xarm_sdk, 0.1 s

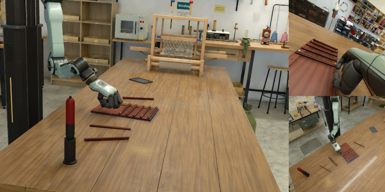R 565 -258 30, 16 16 -98, 98 -17 13, 3, tips 22 40 128, 24 72 130, 8 52 89, -13 48 79. Base. Camera 1140 -1741 566, -26 93 -28, 96 29 7
arm.set_servo_cartesian([564.7, -258.4, 30.5, 172.4, -10.3, 81.6])
arm.set_gripper_position(20)
arm.move_thumb(21.9, 40.4, 128.2)
arm.move_index(24.4, 72.3, 130.1)
arm.move_middle(8.3, 52.1, 89.0)
arm.move_ring(-13.3, 48.2, 79.2)
base.move(0.0, 0.0, 0.0)

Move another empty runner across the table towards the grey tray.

arm.set_servo_cartesian([561.7, -264.3, 29.1, 172.5, -10.1, 81.0])
arm.set_gripper_position(18)
arm.move_thumb(21.9, 40.5, 128.3)
arm.move_middle(8.3, 52.8, 88.4)
arm.move_ring(-13.3, 48.6, 78.5)
base.move(0.2, 0.0, 0.0)
